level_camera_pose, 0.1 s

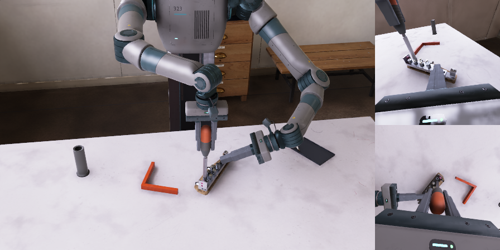R 54 854 1109, 0 100 3, -100 0 -4, 35. L 127 991 1202, -92 40 -3, -4 0 100, 0. Base. Camera 1032, 0 57 82, 100 1 0
R514714527500600503400500496035 L532748551408540497496500600000 B500500500

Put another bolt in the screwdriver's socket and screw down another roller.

R514715527500600504400500496025 L532749551409541497496500600000
